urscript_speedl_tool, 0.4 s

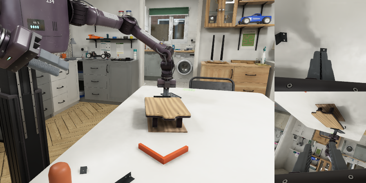R -193 65 486, 63 46 62, -77 42 48, 32. L 181 347 1196, 0 100 0, 100 0 -1, 1. Base. Camera 395, 0 25 97, 100 -1 0

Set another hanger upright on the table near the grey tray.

speedl(in_tool([0.000, 0.000, 0.000, 0.00, 0.00, 0.00]), a=5) # right
rq_move(182) # right
speedl(in_tool([-0.001, 0.000, 0.013, 0.00, 0.00, 0.00]), a=5) # left
rq_move(255) # left
set_base([0.000, 0.000, 0.000])
